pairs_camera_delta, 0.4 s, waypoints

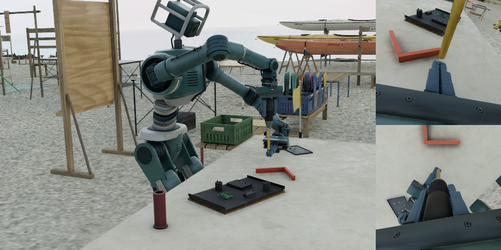R 354 -51 2072, 3 98 20, -95 9 -30, 36. L 363 127 2118, -45 48 -76, -88 -7 48, 2. Base. Camera 1379, -3 -98 -20

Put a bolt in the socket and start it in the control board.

R: position x=+0 y=-2 z=+0 grip=-36 | L: position x=+0 y=-5 z=-2 grip=-1 | base forward=+0 left=+0 turn_left=+0.0
